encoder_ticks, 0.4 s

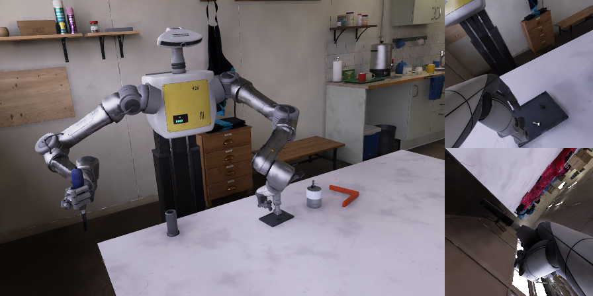R joints -22 63 -5 118 -40 -39 7, 514 -584 997, 57 -82 -3, 81 57 -10, 0, tips 22 64 115, 22 41 72, 5 41 72, -10 34 69. L joints 69 24 -75 66 104 -104 -116, 593 115 803, -2 17 -99, 100 9 0, 4, tips 17 -37 122, 18 -66 124, 7 -47 80, -11 -44 71. Torso joints 729. Base. Camera 1563 -560 1427, -86 42 -29, 46 88 -7
1795,2763,1995,3392,1591,1608,2132,0,22,64,115,22,41,72,5,41,72,-10,34,69,2833,2319,1195,2801,3232,867,733,4,17,-37,122,18,-66,124,7,-47,80,-11,-44,71,729,0,0,2048

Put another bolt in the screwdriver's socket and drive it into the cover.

1795,2765,1994,3394,1596,1607,2132,0,24,71,111,23,47,63,5,49,61,-11,46,55,2881,2296,1055,2836,3204,878,575,4,17,-36,122,18,-66,123,7,-47,80,-11,-44,71,730,0,0,2048
